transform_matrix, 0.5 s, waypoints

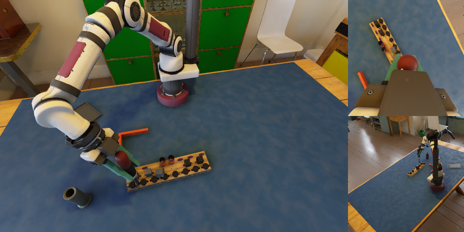R 459 -193 173, 24 42 -87, 87 -50 0, 30. Camera 654 -95 614, -63 9 -77, 18 98 -3
matrix: 0.439 0.866 0.239 0.459 0.757 -0.500 0.421 -0.193 0.484 -0.003 -0.875 0.173; gripper: 0.030

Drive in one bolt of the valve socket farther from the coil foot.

matrix: 0.439 0.866 0.239 0.455 0.759 -0.500 0.417 -0.196 0.481 -0.002 -0.877 0.174; gripper: 0.000
